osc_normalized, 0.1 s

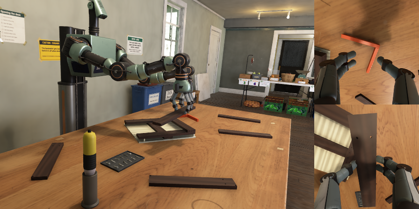R 701 -272 922, 7 6 -100, 92 -39 4, 42, tips 0 -31 145, 12 28 146, -12 28 146. L 657 181 852, 1 -4 -100, 58 81 -2, 49, tips 0 34 145, 12 -33 146, -12 -33 146. Base. Camera 870 -1310 1168, -26 94 -21, 96 28 5

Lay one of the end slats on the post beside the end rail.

[-0.008, 0.068, -0.001, 0.038, 0.007, -0.294, 0.58, 0.000, 0.000, 0.000, 0.000, 0.000, 0.000, 0.000, 0.000, 0.000, 0.000, 0.000, 0.000, 0.000, 0.000, 0.000, 0.22, 0.000, 0.000, 0.000, 0.000, 0.000, 0.000, 0.000, 0.000, 0.000, 0.000, 0.000, 0.000]
